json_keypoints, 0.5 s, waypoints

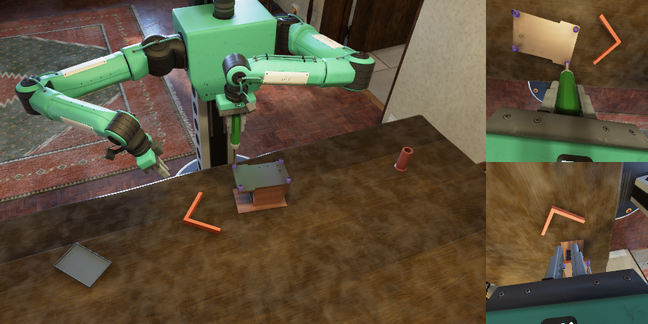R 455 -336 224, 4 42 -90, -100 9 0, 14. L 423 -95 303, -1 0 -100, -9 -100 0, 29. Camera 1303 -425 1096, -65 27 -71, 36 93 2
{"right": {"points": [450.3, -386.7, 332.6, 471.7, -337.3, 224.0, 438.0, -334.3, 224.0]}, "left": {"points": [423.9, -94.5, 423.3, 421.0, -119.2, 303.4, 425.3, -70.2, 303.2]}}

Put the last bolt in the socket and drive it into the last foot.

{"right": {"points": [450.6, -386.4, 332.9, 472.0, -337.0, 224.4, 438.3, -334.0, 224.4]}, "left": {"points": [422.0, -92.7, 420.4, 420.3, -105.2, 300.6, 422.1, -84.1, 300.3]}}
